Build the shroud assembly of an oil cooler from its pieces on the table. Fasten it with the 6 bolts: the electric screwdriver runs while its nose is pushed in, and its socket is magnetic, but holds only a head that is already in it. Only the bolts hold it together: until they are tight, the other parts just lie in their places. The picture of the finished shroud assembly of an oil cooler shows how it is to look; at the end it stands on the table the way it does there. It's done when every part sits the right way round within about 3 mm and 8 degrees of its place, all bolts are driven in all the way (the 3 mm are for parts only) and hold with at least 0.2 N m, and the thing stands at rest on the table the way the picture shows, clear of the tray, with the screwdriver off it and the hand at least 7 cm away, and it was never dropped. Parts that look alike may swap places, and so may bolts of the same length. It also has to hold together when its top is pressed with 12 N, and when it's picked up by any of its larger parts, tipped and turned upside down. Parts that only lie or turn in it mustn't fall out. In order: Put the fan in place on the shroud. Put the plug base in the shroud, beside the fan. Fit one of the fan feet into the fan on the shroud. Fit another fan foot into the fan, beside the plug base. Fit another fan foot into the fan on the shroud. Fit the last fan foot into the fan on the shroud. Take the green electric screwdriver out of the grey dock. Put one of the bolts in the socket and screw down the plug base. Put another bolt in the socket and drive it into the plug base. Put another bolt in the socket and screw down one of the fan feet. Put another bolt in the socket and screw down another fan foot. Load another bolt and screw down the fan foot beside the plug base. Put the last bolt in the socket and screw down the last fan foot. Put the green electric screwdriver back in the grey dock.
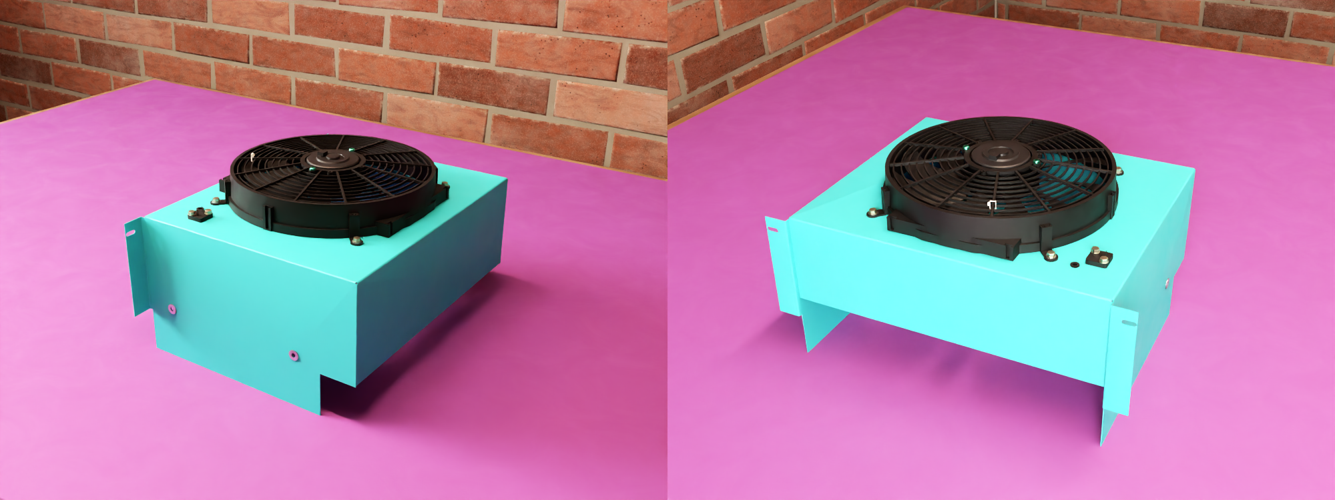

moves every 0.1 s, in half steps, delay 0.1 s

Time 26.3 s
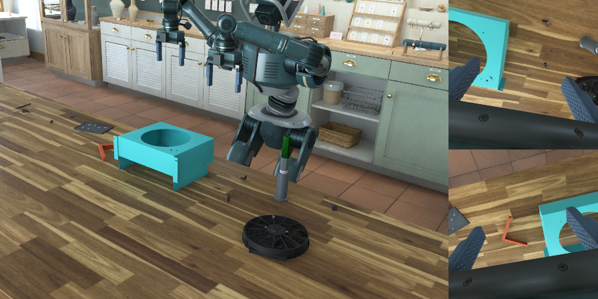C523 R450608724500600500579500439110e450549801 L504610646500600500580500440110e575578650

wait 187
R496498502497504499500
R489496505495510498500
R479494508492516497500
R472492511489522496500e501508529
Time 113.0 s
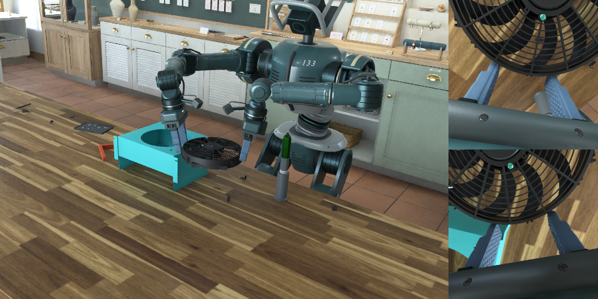C523 R472647598520598497483500402063e467595675 L521649592483599504514499599062e605590577

B500493500
B500494500
B500495500
B500495500
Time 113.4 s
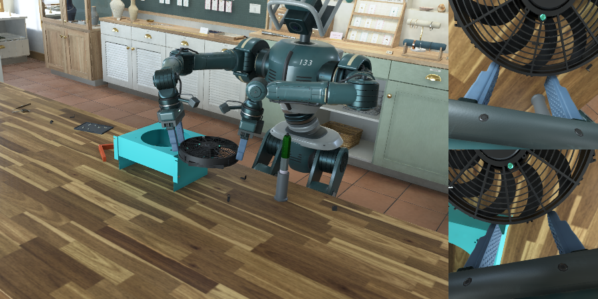C523 R470647600520598497483500402063e465595677 L519649594483599504514499599062e603590579

B500496500
B500497500
B500498500
hold
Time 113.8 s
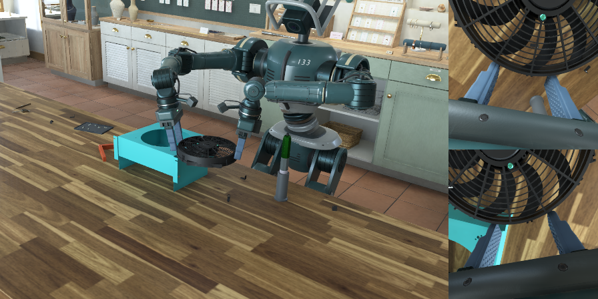C523 R468647601520598497483500402063e463595678 L517649595483599504514499599062e601590580

hold
B500499500
hold
B500498500
B500497500
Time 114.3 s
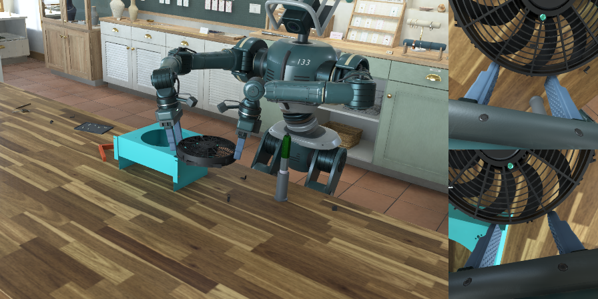C523 R468647601520598497483500402063e463595679 L517649595483599504514499599062e601590581

B500496501
B500496501
B500495500
B500494500
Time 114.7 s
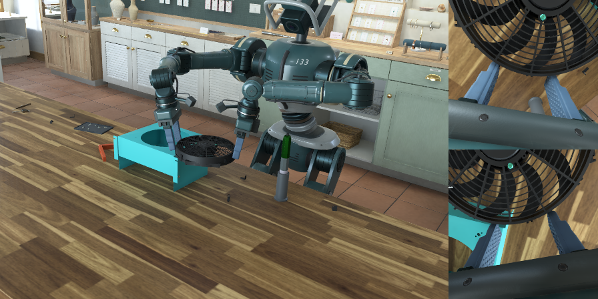C523 R467647602520598497483500401063e462595679 L516649596483599503514499599062e600590582

B500494500
B500493500
B500492500
B500492500
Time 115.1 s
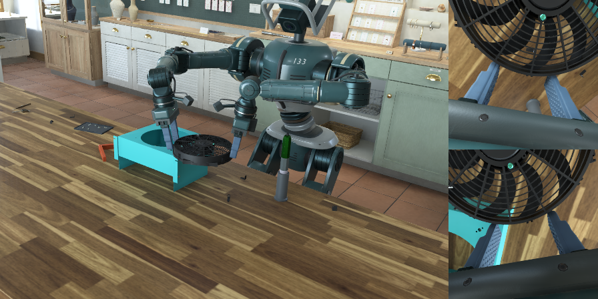C523 R465647603520598497483500401063e459595681 L514649597483598504514499599062e598590583

B500491500
B500491500
B500491500
B500490500
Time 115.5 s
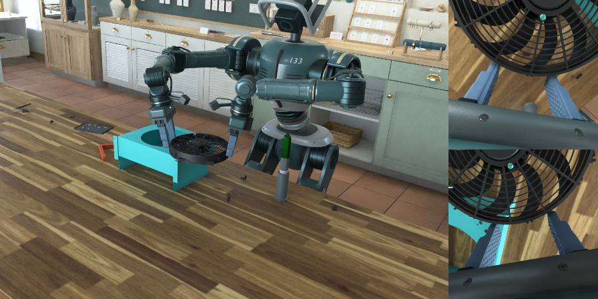C523 R462647606520598497483500401063e456595683 L511649600483599503514499599062e595590585

B500489500
B500490500
B500490500
B500489500
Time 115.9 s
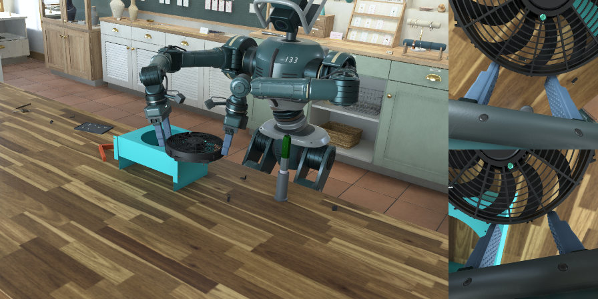C523 R458647608520598497483500401063e453595686 L507649602483599503514499599062e591590588

B500489500
B500489500
B500490501
B500490501
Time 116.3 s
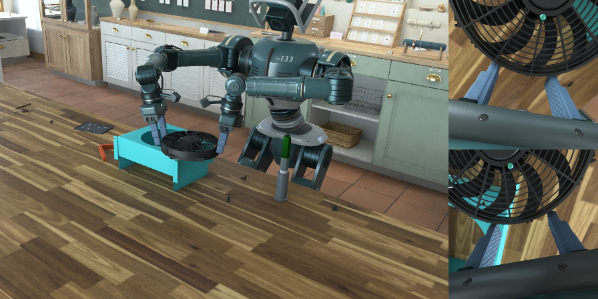C523 R454647611520598497483500401063e449595689 L503649605483599503514499599062e587590591

B500490500
B500490500
B500490500
B500491500
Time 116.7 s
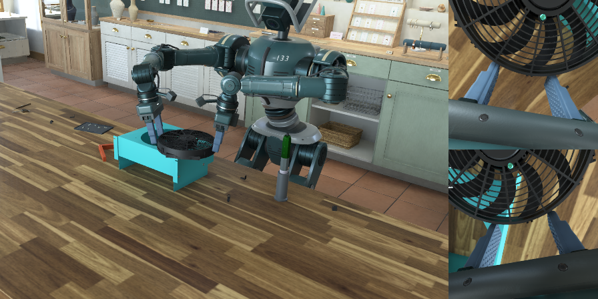C523 R451647614520598497483500401063e445595691 L500649608483599503514499599062e584590594

B500492500
B500492500
B500492500
B499493500
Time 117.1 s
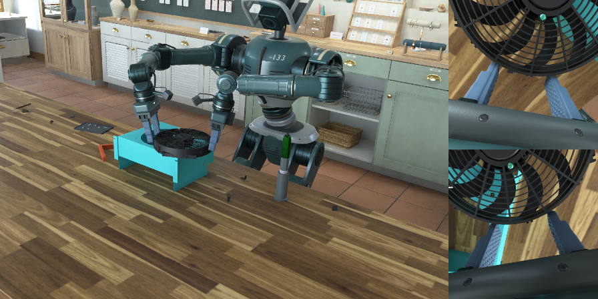C523 R448647616520598497483500401063e442595693 L497649610483599503514499599062e581590596

B499494500
B500495500
B501495500
B500496500
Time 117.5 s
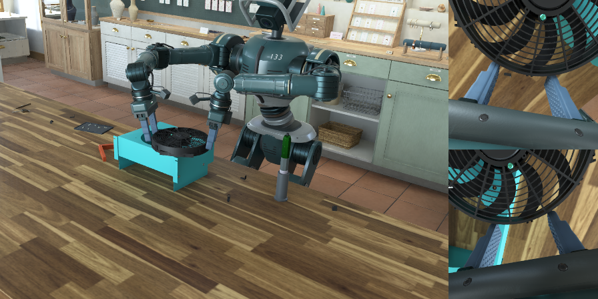C523 R446647618520598497483500401063e440595695 L495649612483599503514499599062e579590598

B500497500
B500497500
hold
hold
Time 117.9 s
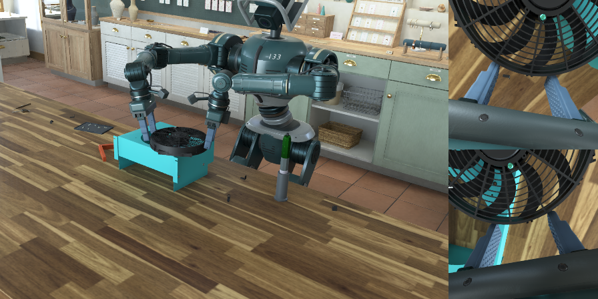C523 R444647619520598497483500401063e439595696 L493649613483599503514499599062e577590599

hold
B500499500
B500498500
B500497500
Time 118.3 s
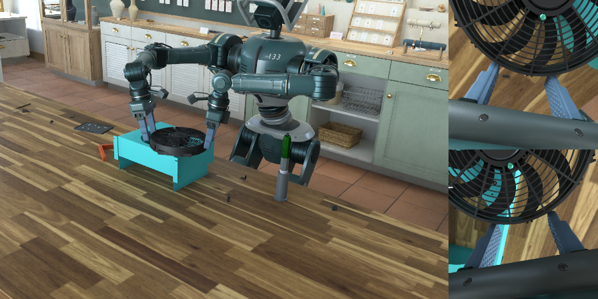C523 R444647619520598497483500401063e439595696 L493649613483598503514499599062e577590599

B500497500
B500496500
B500495500
B500494500
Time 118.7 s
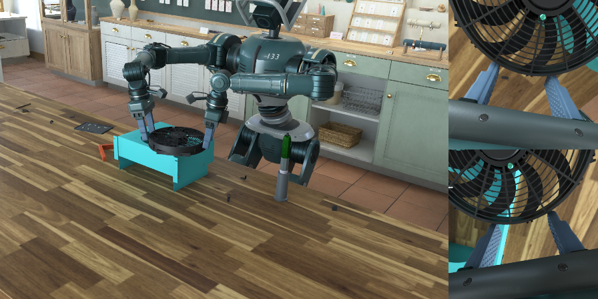C523 R443647620520598497483500401063e437595697 L492649614483599503514499599062e576590600

B500494500
B500493501
B500492501
B500492500
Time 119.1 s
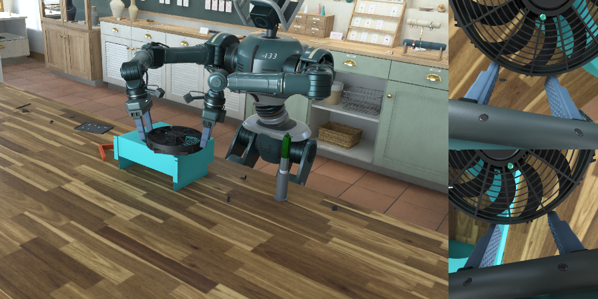C523 R441647621520598497483500401063e435595699 L490649615483599503514499599062e574590601

B500491500
B500491500
B500491500
B500490500
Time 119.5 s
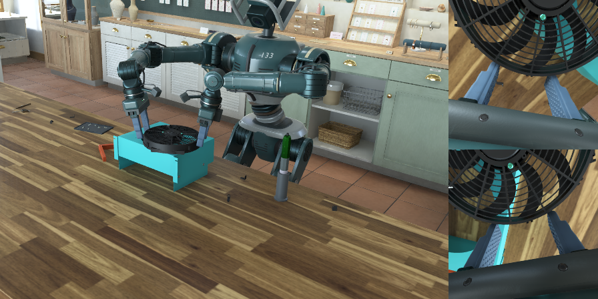C523 R438647623520598497483500401063e432595701 L487649617483599503514499599062e571590604

B500490500
B500489500
B500489500
B500489500
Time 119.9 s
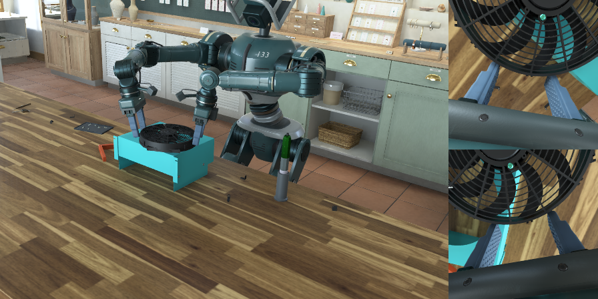C523 R434647626520598497483500401063e428595704 L483649620483599503514499599062e567590606

B499490500
B499490500
B500490500
B501489500
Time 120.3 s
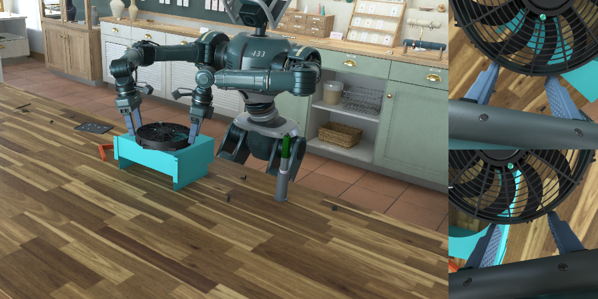C523 R431647629520598497483500401063e425595706 L480649623483599503514499599062e563590609

B500490501
B500490501
B500491500
B500491500
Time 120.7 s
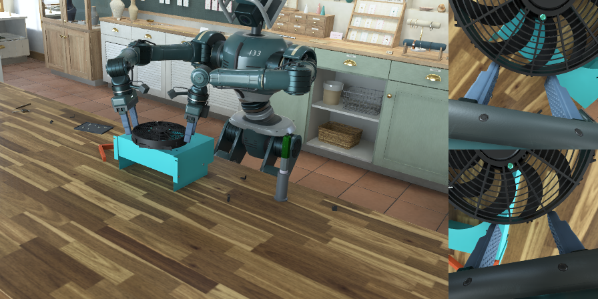C523 R427647631520598497483500401063e421595709 L476649626483599503514499599062e560590612

B500491500
B500492500
B500493500
B500493500
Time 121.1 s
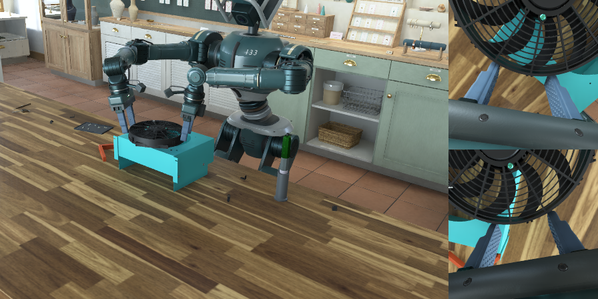C523 R424647634520598497483500401063e418595711 L473649628483599503514499599062e557590614

B500493500
B500494500
B500496500
B500497500
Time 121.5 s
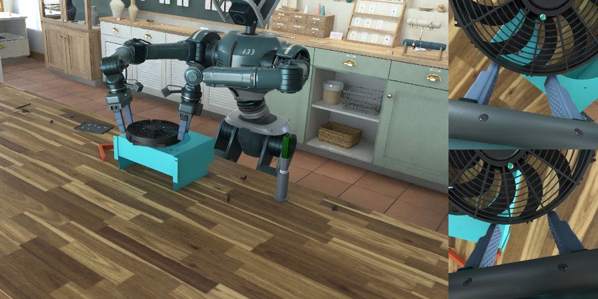C523 R421647635520598497483500401063e416595713 L470649630483599503514499599062e554590616

B500497500
B500497500
hold
hold
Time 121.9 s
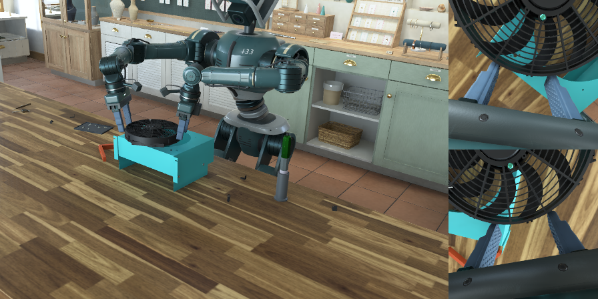C523 R420647636520598497483500401063e415595714 L469649630483599503514499599062e553590617

B500496500
B500490500
B500486500
B500487500
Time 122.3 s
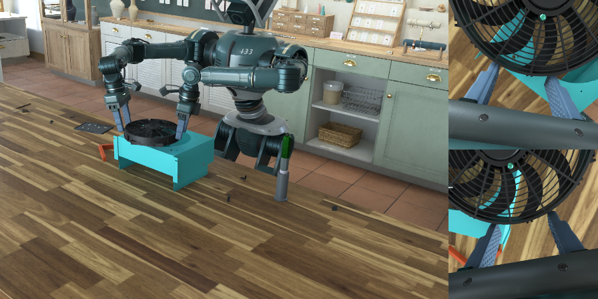C523 R419647637520598497483501401063e413595715 L468649631483598504514499599062e552590618

hold
hold
hold
hold
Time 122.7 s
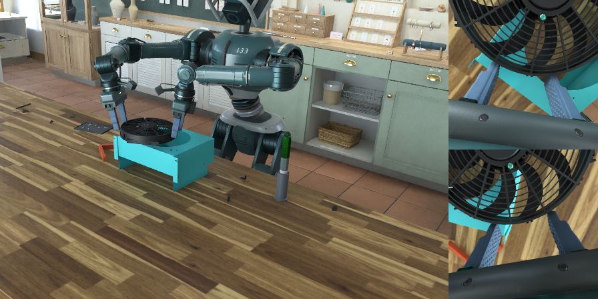C523 R416647639520598497483500401063e410595717 L465649634483599503514499599062e549590620

hold
hold
hold
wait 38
R551500491497490486500 L468486511502494517500
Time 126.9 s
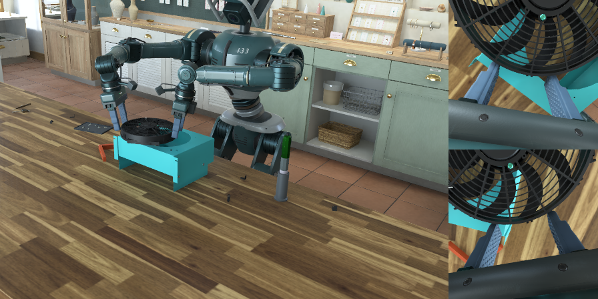C523 R416647639520598497483500401063e410595717 L465649633483599503514499599062e549590620

R551500491497484486500 L473486518502488517500
R554500492499476485500 L476488527502480517500
R555500493499470485500 L479488535502474517500
R556502495500466487500 L482488540501470515500
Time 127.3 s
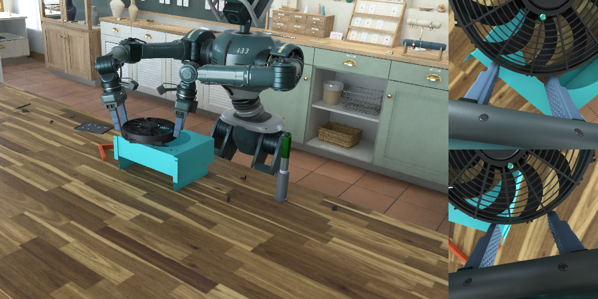C523 R417647639521598499490501400063e411595715 L466649636483598502507499600062e550590620

R557504494502462486500 L483486542499466516500
R558504496502460486500 L483488542498464514500
R560502500502460486500 L482490540498464514500
R561502501503460488500 L478490537498462514500
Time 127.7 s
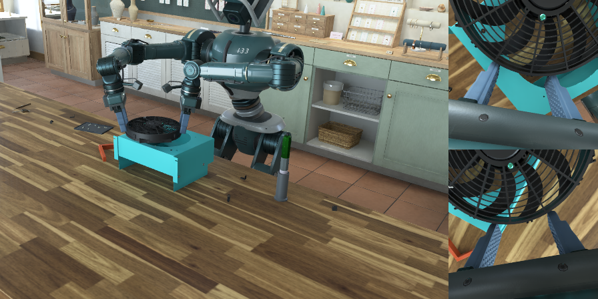C523 R420647638521598504513501401063e415596711 L469649646483598498484499599062e549588620

R562504503505458487500 L476488534495462513500
R561506506505460488500 L475488530495462513500
R563506510505460488500 L474488528495462513500
R563506511507460488500 L474488524495462513500
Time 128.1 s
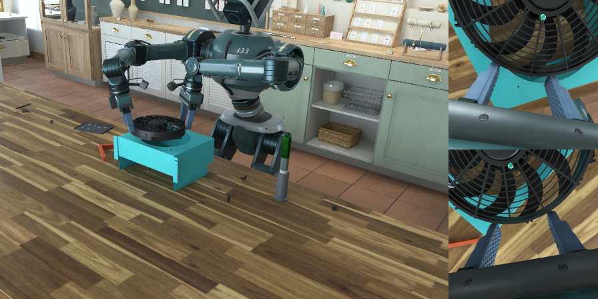C523 R425647637520598509538501407063e418596708 L470649657485599493460500592062e543586622

R562506514507458488500 L472488520494462514500
R562508517507458488500 L470490517493462512500
R561508519508460489500 L471490514490462512500
R560508522508460489500 L470492508490464512500e466482521
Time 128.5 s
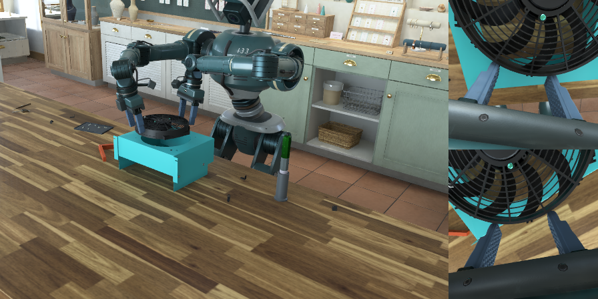C523 R432648636517598514560501420063e421596705 L470649667488599490438500579062e534584625

R556506524511462490500 L472492502490466512500
R550506525511468490500 L473492495490472512500
R544506525511476490500 L473492486490478512500
R536506524511482490500 L473492477489484510500
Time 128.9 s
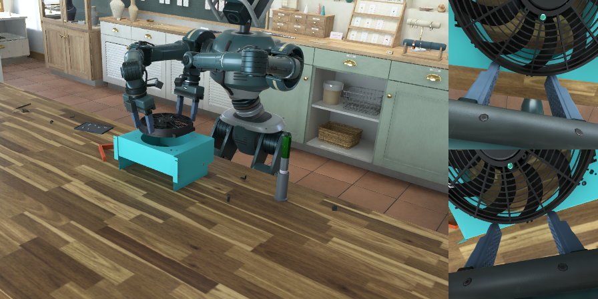C523 R438648637514598517575501434063e423596703 L469649675490599487423501564062e527582630

L476492469
hold
hold
hold
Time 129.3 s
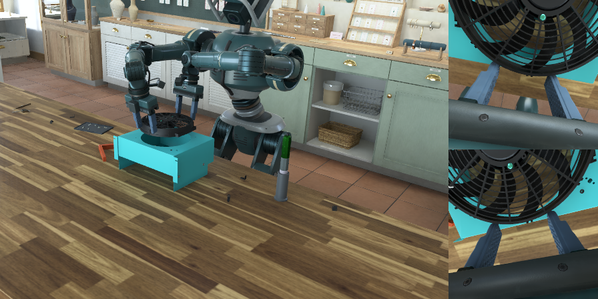C523 R440648637513598517578500438063e423596703 L469649677491599487420501560062e525582631

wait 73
R525512523512492492500 L478500464
R522522523 L474510461488494512500
R521532521514490491500 L474516459
R522536518514490491500 L473520462490492512500
R523536520 L475520463
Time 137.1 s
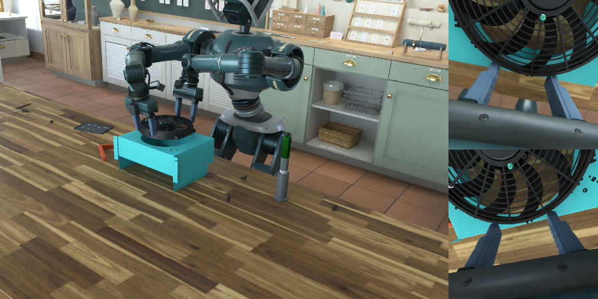C523 R439651636513598518579501438063e424597702 L468652676491599487420500560062e525584631

R524532522 L477518462
R525524523 L478510464
R525516523 L478502464
R521512521510494493500 L480498468489496510500
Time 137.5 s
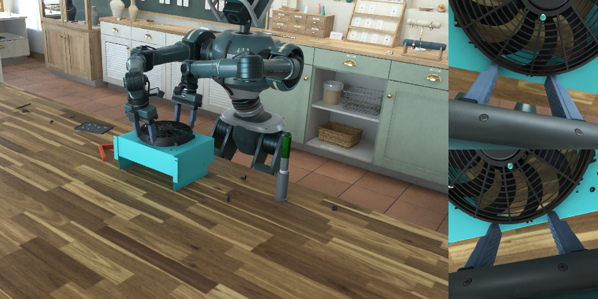C523 R439656636512598518579502439063e425600701 L467657676491599488419500559062e524587630

R518510518 L484498472490496507500
R516508514508496494500 L487498478492496506500
R512504512506496495500 L489498481494498505500
R509504509505498497500 L491500486495498504500
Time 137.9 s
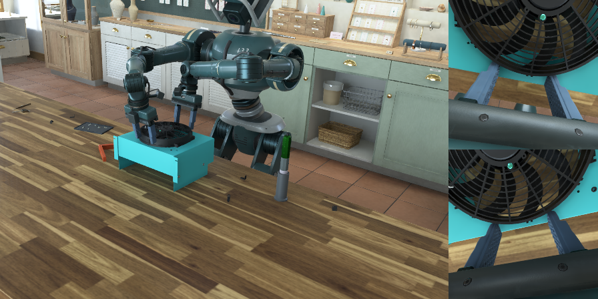C523 R439657636512598518579502439063e425600701 L467658676491599488419500559062e524588630

R505504506504500498500 L493502490496500502500
L496502491
hold
hold
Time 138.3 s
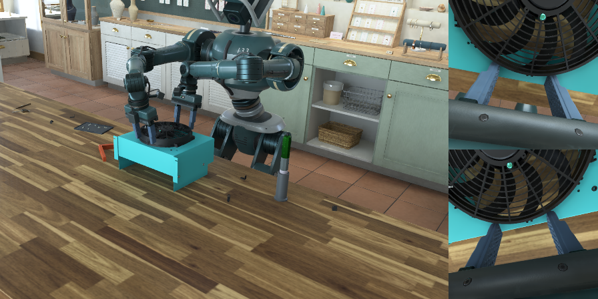C523 R439657635512598518579502439061e425600701 L467658676491599488420500560061e524588630

hold
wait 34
R504502505502500499500 L495502494
L497502495498500501500
R502502504 L498502496500500500500
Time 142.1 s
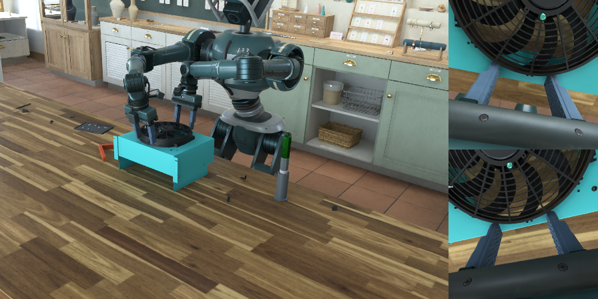C523 R439657635512598518579502439061e425600701 L467658676491599488420500559061e524588631

R500500500502500499500 L500502500
R495498494 L504498507
R488488488501500497500 L511488513497500504500
R488468488502502495500 L512466512490502507500
